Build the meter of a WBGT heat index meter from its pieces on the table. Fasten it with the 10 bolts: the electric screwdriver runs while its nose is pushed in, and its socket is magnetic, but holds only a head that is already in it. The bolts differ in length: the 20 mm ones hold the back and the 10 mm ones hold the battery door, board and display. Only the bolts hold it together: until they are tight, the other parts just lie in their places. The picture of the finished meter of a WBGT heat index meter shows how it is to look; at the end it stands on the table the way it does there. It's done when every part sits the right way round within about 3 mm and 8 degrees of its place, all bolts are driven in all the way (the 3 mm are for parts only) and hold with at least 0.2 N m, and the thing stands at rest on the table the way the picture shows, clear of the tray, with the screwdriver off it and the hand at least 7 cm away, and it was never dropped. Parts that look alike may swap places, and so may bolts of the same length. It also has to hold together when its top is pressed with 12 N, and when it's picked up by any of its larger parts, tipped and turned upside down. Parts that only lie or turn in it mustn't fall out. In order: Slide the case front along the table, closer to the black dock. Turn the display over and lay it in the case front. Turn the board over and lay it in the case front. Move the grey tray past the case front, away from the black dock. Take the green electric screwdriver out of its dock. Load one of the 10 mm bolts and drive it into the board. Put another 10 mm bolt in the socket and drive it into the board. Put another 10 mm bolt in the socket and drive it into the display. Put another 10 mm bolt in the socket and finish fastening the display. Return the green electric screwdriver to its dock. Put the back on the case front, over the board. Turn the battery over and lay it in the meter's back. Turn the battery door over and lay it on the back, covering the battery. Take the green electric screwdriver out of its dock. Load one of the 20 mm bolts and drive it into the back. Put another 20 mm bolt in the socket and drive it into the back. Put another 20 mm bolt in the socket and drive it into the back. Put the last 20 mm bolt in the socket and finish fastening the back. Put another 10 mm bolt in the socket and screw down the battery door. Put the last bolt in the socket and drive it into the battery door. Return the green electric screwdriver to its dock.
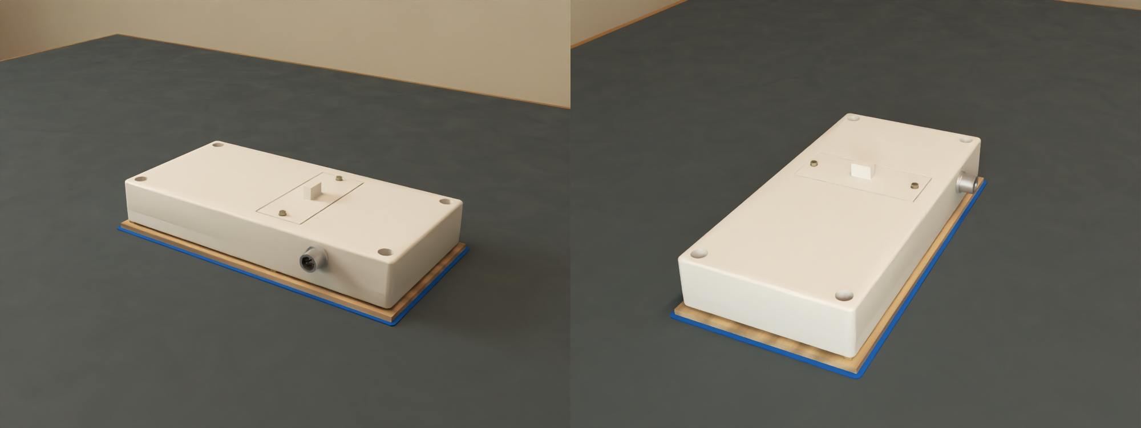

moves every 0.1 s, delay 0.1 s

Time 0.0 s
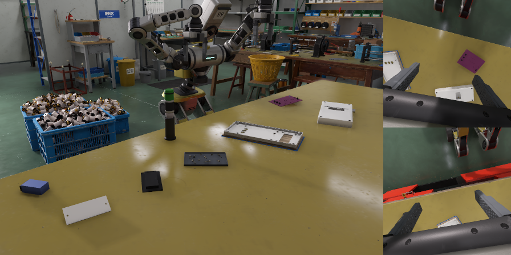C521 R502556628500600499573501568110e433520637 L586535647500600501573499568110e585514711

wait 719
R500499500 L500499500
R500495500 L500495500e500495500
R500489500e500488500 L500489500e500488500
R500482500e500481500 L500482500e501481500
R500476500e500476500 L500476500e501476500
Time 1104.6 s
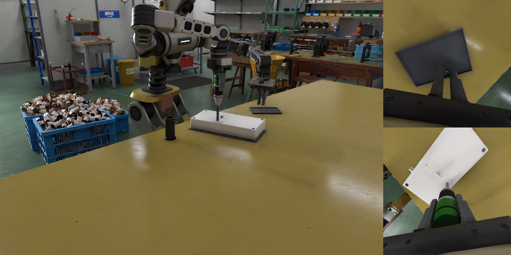C521 R525574556501600500546499411037e457506531 L587614633499600501415499552013e578553704

R500504500
hold
R500504500
hold
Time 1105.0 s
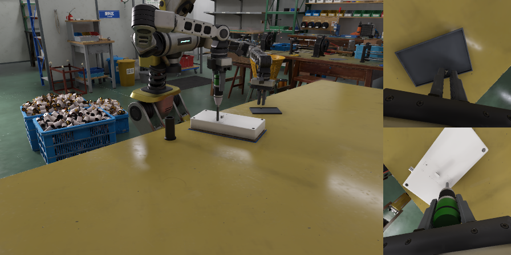C521 R525574556501600500546499411037e458506531 L587614633499600501415499552013e578553704

R500504500
hold
R500505500
hold
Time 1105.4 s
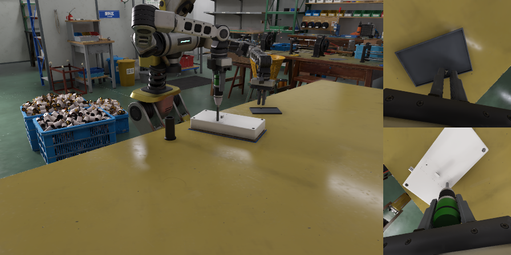C521 R525575556501600500546499411037e458506531 L587614633499600501415499552013e578553704

R500504500
hold
R500504500
hold
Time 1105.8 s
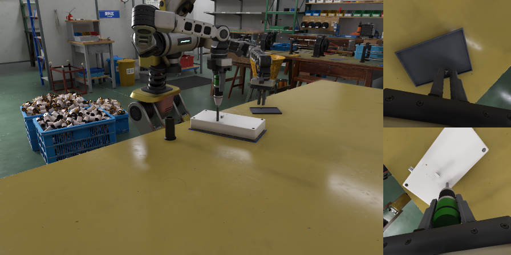C521 R525575556501600500546499411037e458506531 L587614633499600501415499552013e578553704

hold
hold
R500504500
hold
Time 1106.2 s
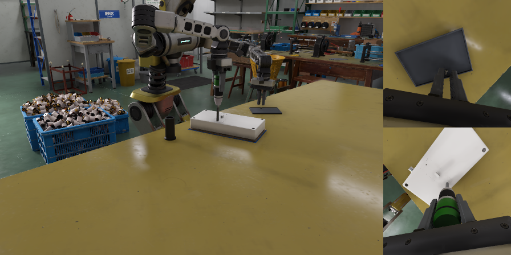C521 R525575556501600500546499411037e458506531 L587614633499600501415499552013e578553704

hold
R500505500
hold
hold
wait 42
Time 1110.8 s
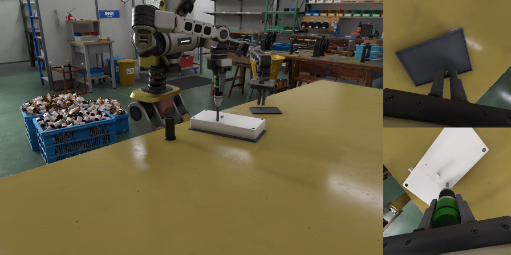C521 R525575556501600500546499411037e458506531 L587614633499600501415499552013e578552704

hold
hold
hold
hold
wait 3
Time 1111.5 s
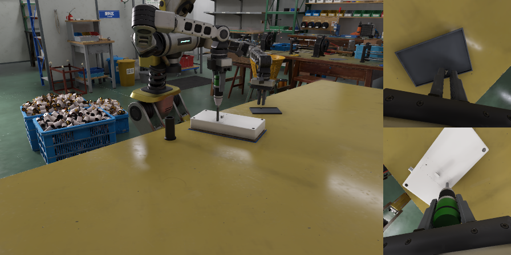C521 R525575556501600500546499411037e458506531 L587614633499600501415499552013e578552704

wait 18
L500502499
L500507499
L501510500
L501509500
L500507500
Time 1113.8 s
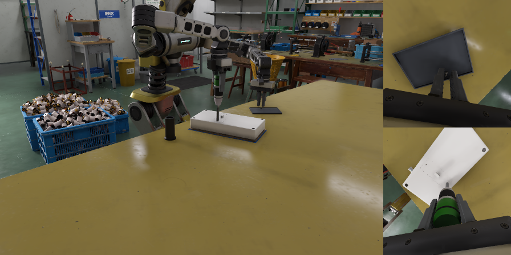C521 R525575556501600500546499411037e458506531 L587616633499600501415499552013e578553704

L500507500
L500506500
L500505499
L500504499
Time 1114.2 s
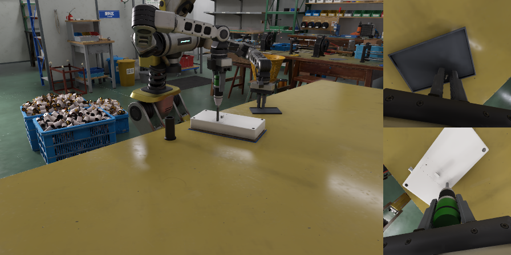C521 R525575556501600500546499411037e458506531 L587619633499600501415499552013e578555704

L500503500
hold
hold
L500500500500500500487
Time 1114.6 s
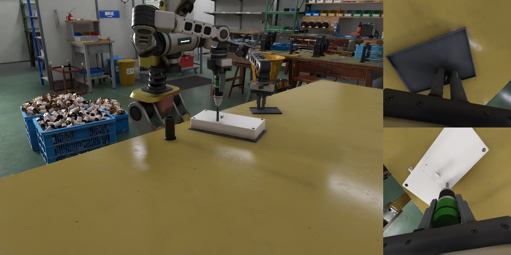C521 R525575556501600500546499411037e458506531 L587620633499600501415499553013e578555703

hold
hold
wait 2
L501498497
L501495495
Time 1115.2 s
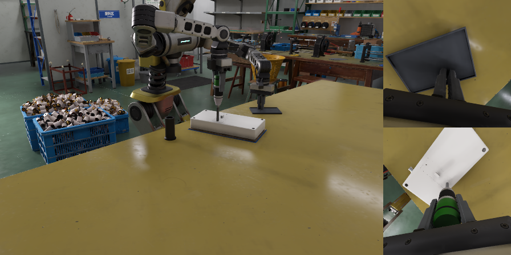C521 R525575556501600500546499411037e458506531 L587620633499600501415499553006e578555704

L500495492
L500499490
L500504492
L500506497
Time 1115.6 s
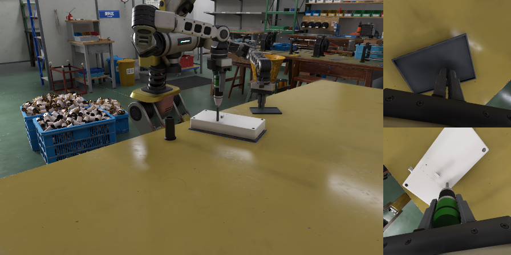C521 R525575556501600500546499411037e458506531 L587618630499600501415499552006e578555701

L500505499
L500502500500500500514
L500501500500500500512
L501500500500500500494
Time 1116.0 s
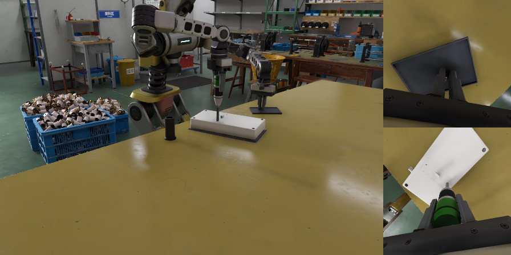C521 R525575556501600500546499411037e458506531 L587620629499600501415499553020e578556700

L502494503
L504486506500500500496
L505485508
L506489509
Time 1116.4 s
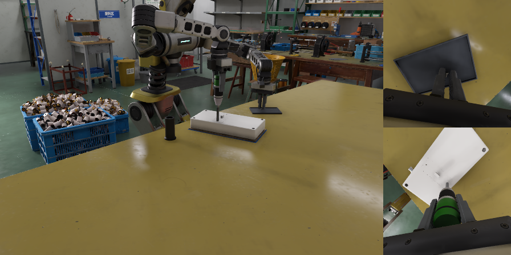C521 R525575556501600500546499411037e458506531 L588617631499600500415499553010e578554701

L505494507
hold
hold
hold
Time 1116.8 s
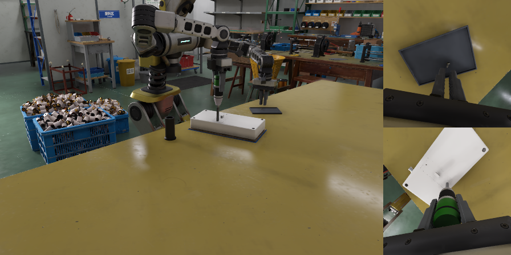C521 R525575556501600500546499411037e458506531 L590614633499600500415499553010e578553704

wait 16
R500502500 L500503499
R500497500 L500508499500501500500
R500492500 L500511500
R500489500 L501510500
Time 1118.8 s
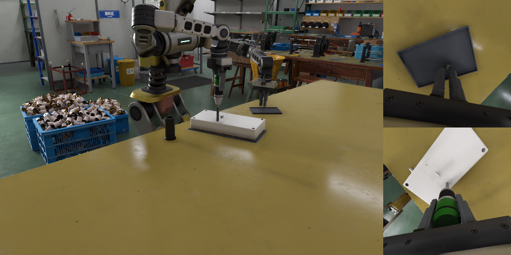C521 R525574556501600500546500411037e458506531 L590616633499600501415499553010e578553704

R500483501 L500507500
R500484501 L500506500
R500489500 L500506500
R500494500 L500505500
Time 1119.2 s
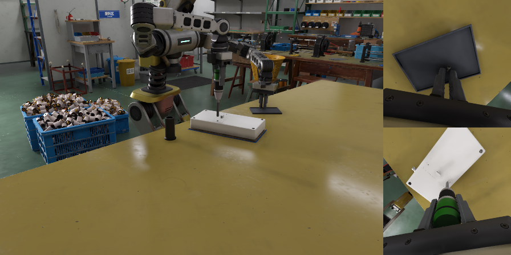C521 R525568556502600500546500411037e456505531 L590619633499600501415499553010e578555703

L500504500
hold
hold
L500503500500500500490
hold
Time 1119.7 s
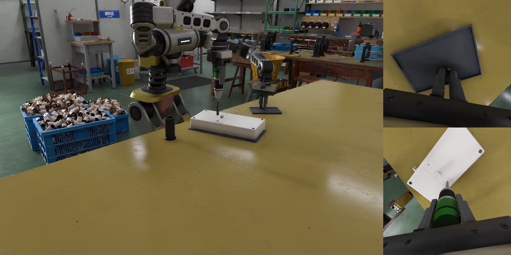C521 R525568556502600500546500411037e456504532 L590620633499600500415499553010e578555703

hold
hold
hold
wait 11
R500493500 L500497500
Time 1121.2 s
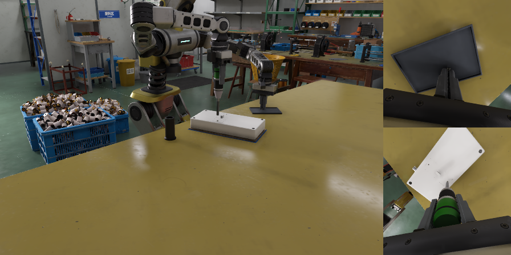C521 R525568556502600500546500411037e456504532 L590620633499600500415499553002e578555703

R501483499 L499488500
R504472503e501487506 L498478499497502504500
R508464511 L497473498493506511500
R516469522 L492471495489509517500
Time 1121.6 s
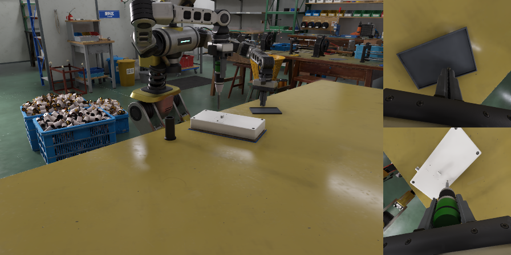C521 R526559557502600501546500411037e456502533 L589614633495600497417497556002e578553704

R524483532 L485472490486511521500
R528495538e535487519 L480478485483510522500
R529500540 L478485483481508522500
R529501540 L475490480479505521500
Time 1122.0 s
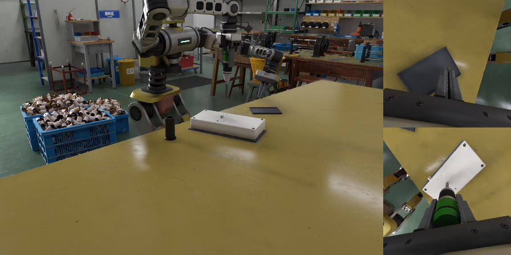C521 R536553571501600500546500411037e468495540 L582603628464591478429488569002e578553707

R529502539 L471491477478503520500
R528502537 L468492473477500519500
R525502535e530497525 L468492470477497518500
R519502528 L469494468477494517500
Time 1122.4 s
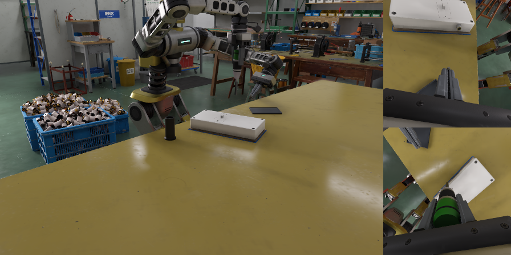C521 R549554588501600500546500411037e484493550 L570599617439564453434492575002e575561709

R513501519 L471495466477490516500
R507500510 L474497465479488515500
R503499503 L478499467482486513500e482528500
L484501474487487509500
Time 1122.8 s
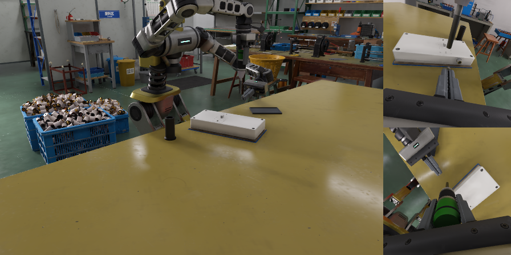C521 R554555595501600500546500411037e492493557 L558597602437530428424499565002e568574709

L490501482492490506500
L495501490496494503500
hold
L499500500
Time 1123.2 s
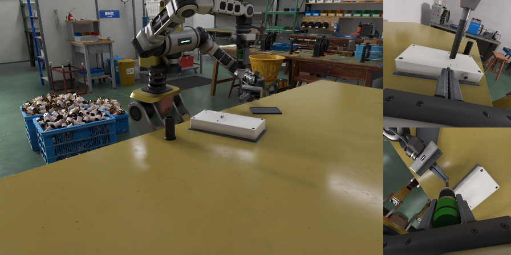C521 R554555595501600501546500411037e492493557 L554598595446517418417499555002e563581709

hold
hold
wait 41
R500501501
R502505502
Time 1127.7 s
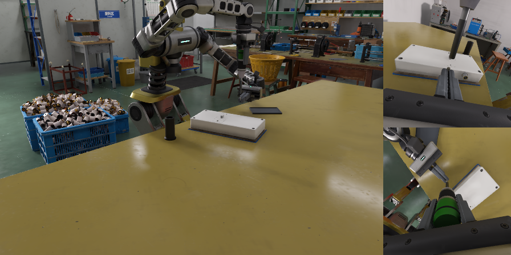C521 R554555595502600501546500411037e492493557 L554598595446517418417499555002e563581709

R502508502
R502507501
R500504500
R500503500
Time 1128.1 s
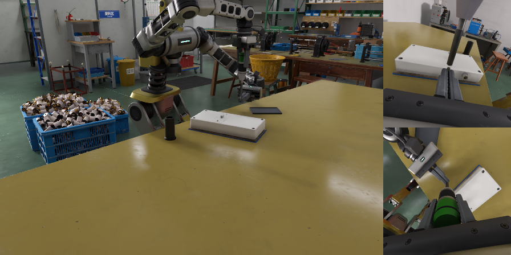C521 R555558595502600500546500411037e493494557 L554598595446517418417499555002e563581709

R500502500
hold
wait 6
R500500500
R500501500
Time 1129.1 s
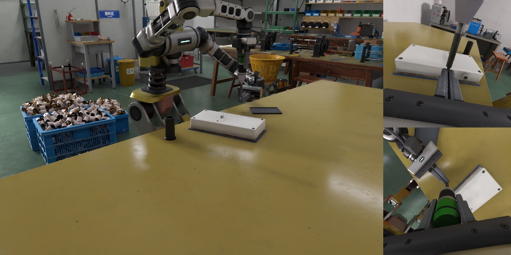C521 R555559595501600501546500411037e493495557 L554598595446517418417499555002e563581709

R500502500
R500503500
R499504501
R500505500
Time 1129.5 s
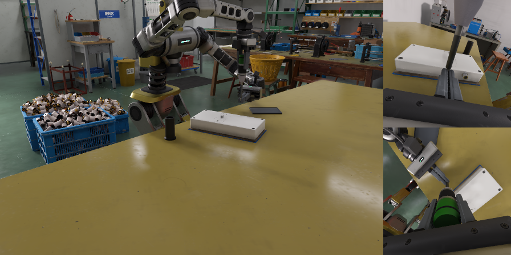C521 R555560595501600501546500411037e493495557 L554598595446518418417499555002e563581709

R500505500
R500505500 L500496499499500501500
hold
hold
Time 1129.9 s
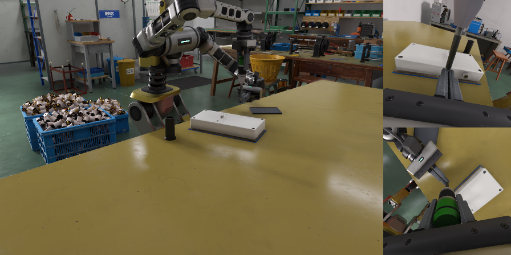C521 R555561596501600500546500411037e494496557 L554598595446518418417499555001e563581709

R500502500
R500499500 L499498500
R500497500
R500498501
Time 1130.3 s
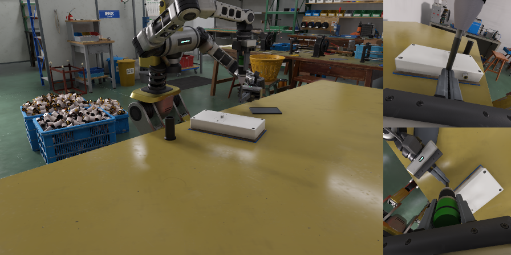C521 R555561596501600500546500411037e494496557 L554598595445518418417499555002e563581709

hold
hold
hold
hold
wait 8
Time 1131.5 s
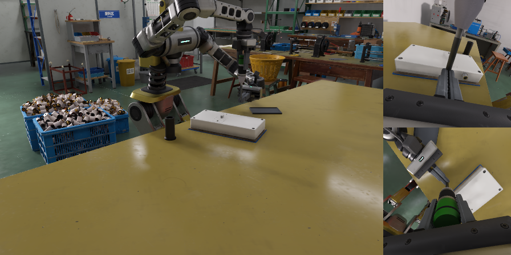C521 R555561596501600500546500411037e494495557 L554598595445517418417499555002e563581709

hold
L500500500500500500516
hold
hold
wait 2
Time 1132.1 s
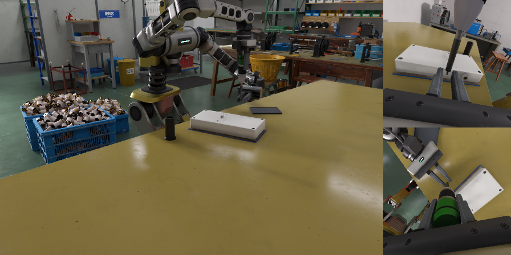C521 R555561596501600501546500411037e494496557 L554597595445517418417499555018e563581709

hold
R500498499 L500500501
R500492500 L504498506
R499486499 L509495513
R495486495 L514487521
R489490489 L517478525
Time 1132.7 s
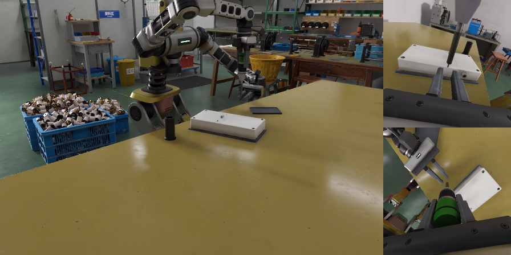C521 R554557595502600500546500411037e493495557 L557596599446517418417499555018e563580711

R480497480e479495484 L515473523
R473503473 L511472518
R470507470 L507478511
R472509472 L505486507
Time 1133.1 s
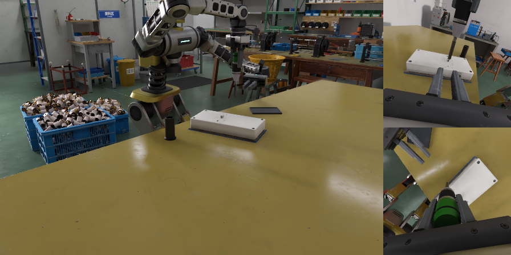C521 R545557586502600501546500411037e484493550 L562585608446517418416499555018e564573720

R478512478 L503493503
R484514484 L501497501
R491514491
R496512496
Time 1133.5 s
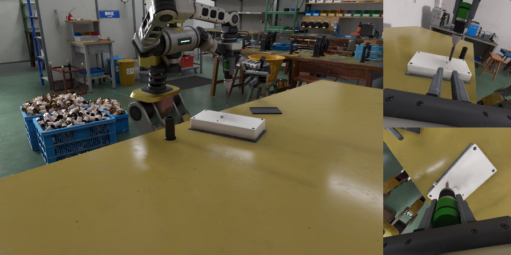C521 R536563577502600500546500411037e474496541 L563582609446517418417499555018e565572721

R499507499
hold
hold
hold
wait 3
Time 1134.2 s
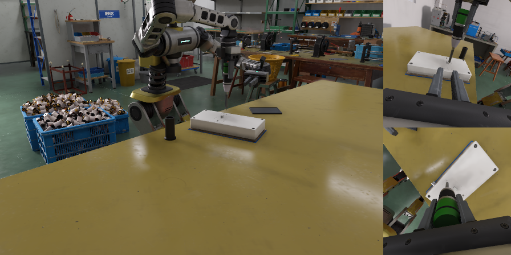C521 R536566576502600500546500411037e474498540 L563582609445517418417499555018e565572721

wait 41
R500500500
R501504501e501499502
R501508501
R501507501
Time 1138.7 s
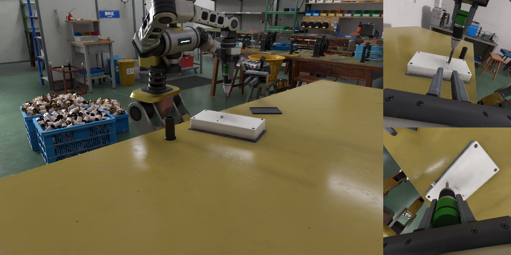C521 R536568576502600501546500411037e474498540 L563582609445517418417499555018e565572721

R501505500
R500504500
R500503500
R500502501
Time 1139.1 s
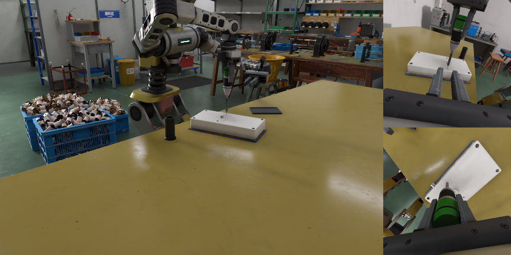C521 R537570576502600500546500411037e475499540 L563582609445517418417499555018e565572721

R500501501
hold
hold
hold
R500499500
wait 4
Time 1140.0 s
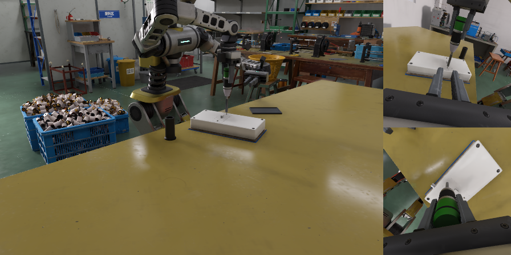C521 R537571577502600501546500411037e475499540 L563582609445517418417499555018e565572721

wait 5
R500499500
R500500500
R500501500
R499501500
R499501500
R500501500
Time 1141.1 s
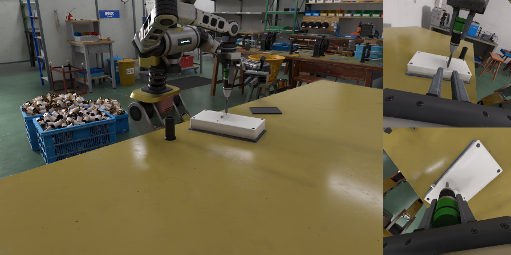C521 R536572576502600500546500411037e475499540 L563582609445517418417499555018e565572721

R500501500
R500501500
hold
hold
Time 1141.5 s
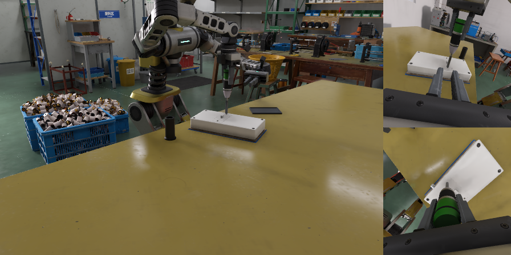C521 R537573576502600501546500411037e475500540 L563582609445517418417499555018e565572721

hold
hold
hold
hold
hold
hold
hold
hold
hold
hold
hold
hold
R500500500
hold
R500501500
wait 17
R500502500
R500504500
R500505500
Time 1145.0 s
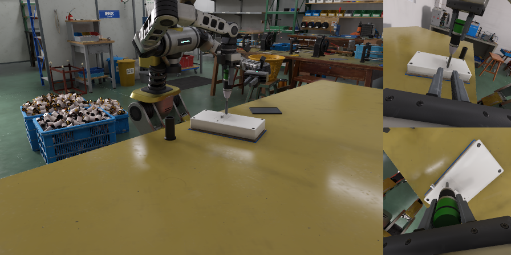C521 R537573576502600501546500411037e476500540 L563582609445517418417499555018e565572721

R500505500
R500505500
hold
R500504500
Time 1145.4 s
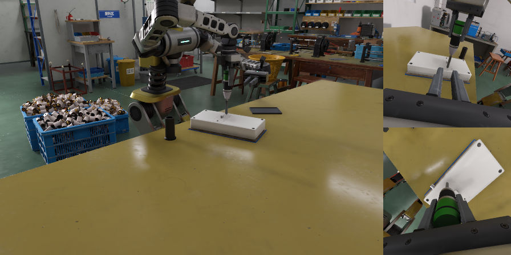C521 R537574577502600500546500411037e476500540 L563582609446517418417499555018e565572721

R500504500
hold
R500504500
hold
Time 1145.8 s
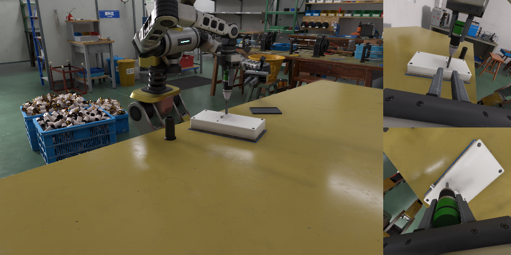C521 R537574577502600500546499411037e476500540 L563582609445517418417499555018e565572721

hold
R500504500
hold
R500504500
